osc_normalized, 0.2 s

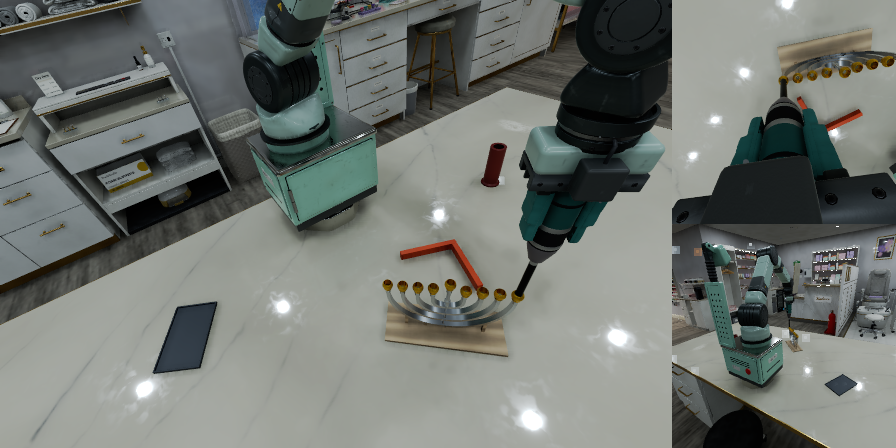R 526 72 1037, 0 0 -100, -68 -73 0, 37. Camera 637 -253 1330, -67 29 -68, 51 84 -15

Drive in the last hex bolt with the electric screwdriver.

[0.009, 0.004, 0.024, 0.002, 0.001, 0.057, 0.56]
